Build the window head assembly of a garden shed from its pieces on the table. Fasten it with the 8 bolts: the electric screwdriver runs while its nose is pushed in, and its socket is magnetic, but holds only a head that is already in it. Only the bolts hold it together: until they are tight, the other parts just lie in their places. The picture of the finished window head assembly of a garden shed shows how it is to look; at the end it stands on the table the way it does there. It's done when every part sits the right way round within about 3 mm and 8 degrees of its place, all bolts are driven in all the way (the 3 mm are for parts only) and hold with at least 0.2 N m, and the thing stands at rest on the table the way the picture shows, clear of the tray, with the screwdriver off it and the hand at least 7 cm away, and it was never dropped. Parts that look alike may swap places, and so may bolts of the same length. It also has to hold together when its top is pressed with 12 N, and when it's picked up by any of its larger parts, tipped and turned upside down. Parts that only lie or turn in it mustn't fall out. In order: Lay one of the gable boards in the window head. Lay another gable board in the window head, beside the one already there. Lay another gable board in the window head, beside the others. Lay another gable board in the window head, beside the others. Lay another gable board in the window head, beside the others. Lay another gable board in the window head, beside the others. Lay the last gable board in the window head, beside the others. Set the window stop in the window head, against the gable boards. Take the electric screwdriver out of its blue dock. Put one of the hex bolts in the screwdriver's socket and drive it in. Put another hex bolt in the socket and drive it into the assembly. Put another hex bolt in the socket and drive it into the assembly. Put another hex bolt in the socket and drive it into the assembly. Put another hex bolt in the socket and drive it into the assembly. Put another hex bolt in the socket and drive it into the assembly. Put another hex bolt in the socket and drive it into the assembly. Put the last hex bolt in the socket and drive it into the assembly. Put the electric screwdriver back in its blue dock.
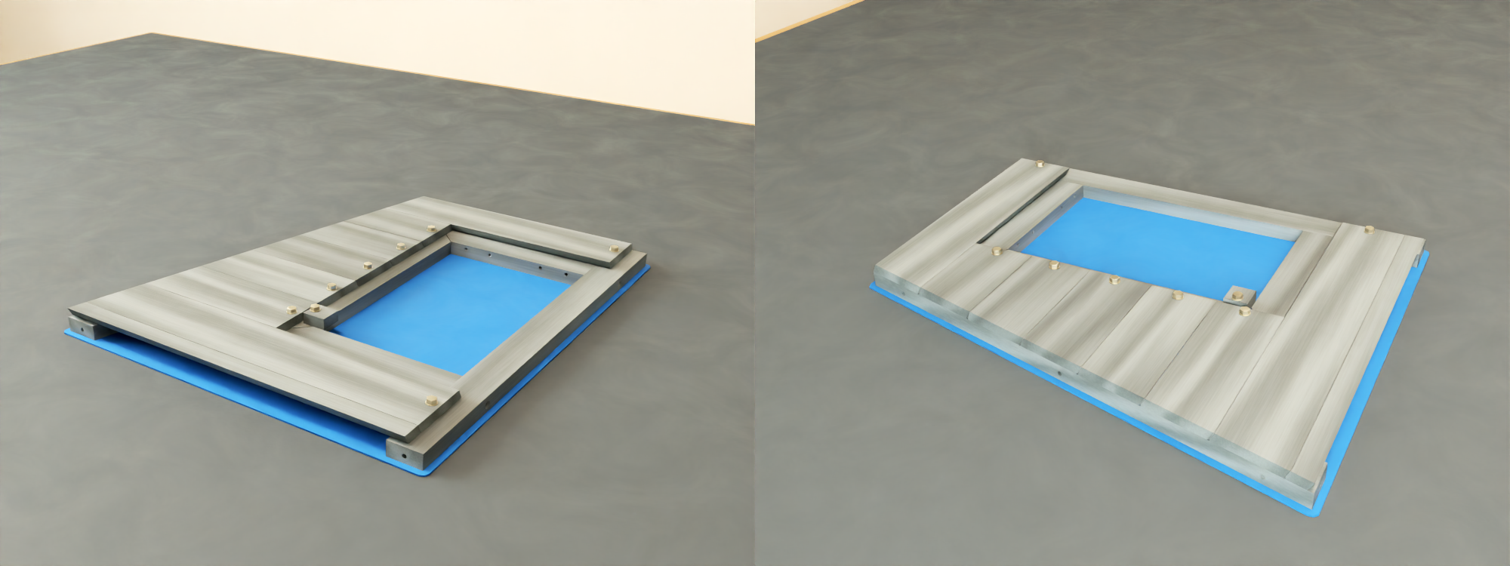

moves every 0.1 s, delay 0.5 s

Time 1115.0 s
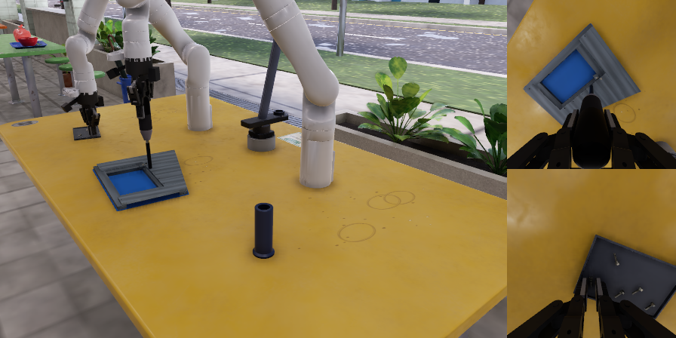C523 R350631647500600500432500573011e389482644 L422587558500600499518501598037e492475544

hold
hold
hold
hold
hold
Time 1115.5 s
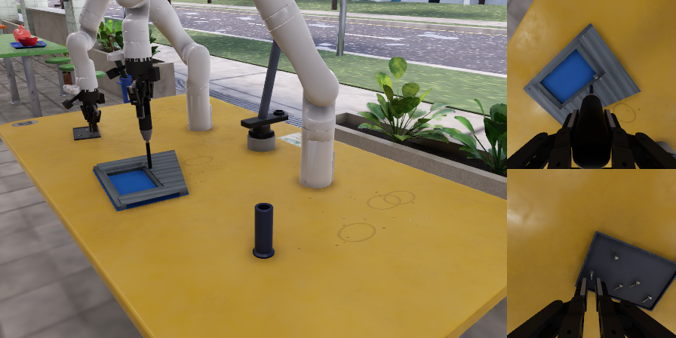C523 R351628648499600500432500573011e391480645 L422587558500600499518501598037e492475544

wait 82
R499501500500499500500
R499504500500497500500
R499506500500497500500
R499505500
R500503500
R500503500
R501503500
R500503500
